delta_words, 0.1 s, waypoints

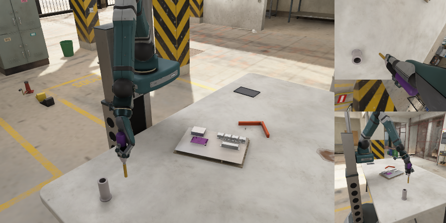R -216 582 770, -61 50 -61, 72 67 -18, 0, tips 70 93 79, 22 56 88, 5 46 74. Base. Camera 815, -2 48 88, 100 4 0

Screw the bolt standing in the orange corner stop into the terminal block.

R right 33 down 2 away 1 ccw 3t494503501i501498496m500501494 B500500500
